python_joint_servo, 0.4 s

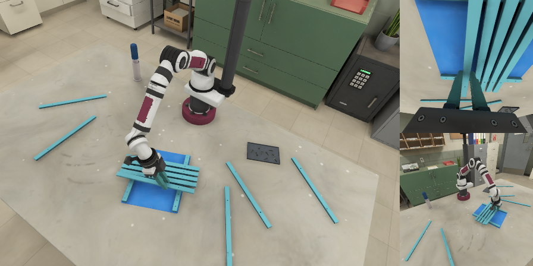R joints -5 52 84 10 62 -139, 437 130 46, -13 36 -93, -94 -34 0, 17. Camera 809 436 902, -59 -30 -75, -54 84 9
arm.servo_j([-0.094, 0.905, 1.468, 0.177, 1.087, -2.434])
arm.gripper.move(0.017)

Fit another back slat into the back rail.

arm.servo_j([-0.095, 0.913, 1.471, 0.185, 1.073, -2.434])
arm.gripper.move(0.000)
